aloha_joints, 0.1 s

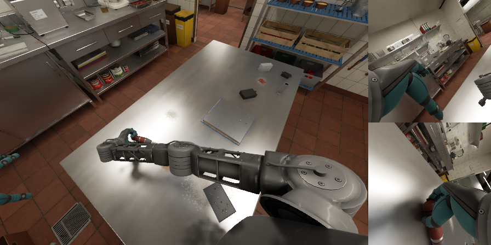R joints 57 -16 -59 27 -9 -86 65, 651 -59 778, -13 -47 -87, 89 -44 10, 35, tips 15 22 124, 23 72 125, 6 72 124, -10 41 64. L joints 26 15 6 125 34 -85 -6, 568 242 1107, 47 -18 -86, -81 29 -50, 96, tips 15 12 123, 21 -106 124, 4 -106 125, -13 -107 122. Torso joints 325. Base. Head -44 58. Camera 209 -48 1475, 38 -37 -85, -70 -71 0
[0.447, 0.254, 0.108, 2.189, 0.585, -1.480, -0.104, 1.00, 0.015, 0.012, 0.123, 0.021, -0.106, 0.124, 0.004, -0.106, 0.125, -0.013, -0.107, 0.122, 0.988, -0.280, -1.027, 0.470, -0.162, -1.500, 1.128, 0.37, 0.015, 0.022, 0.124, 0.023, 0.072, 0.125, 0.006, 0.072, 0.124, -0.010, 0.041, 0.064, 0.325, 0.000, 0.000, 0.000, -0.776, 1.009]

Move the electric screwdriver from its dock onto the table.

[0.448, 0.253, 0.108, 2.189, 0.585, -1.479, -0.104, 1.00, 0.015, 0.012, 0.123, 0.021, -0.106, 0.124, 0.004, -0.106, 0.125, -0.013, -0.107, 0.122, 0.989, -0.279, -1.027, 0.470, -0.162, -1.498, 1.127, 0.22, 0.014, 0.027, 0.122, 0.023, 0.069, 0.124, 0.006, 0.074, 0.124, -0.010, 0.041, 0.064, 0.325, 0.000, 0.000, 0.000, -0.776, 1.008]
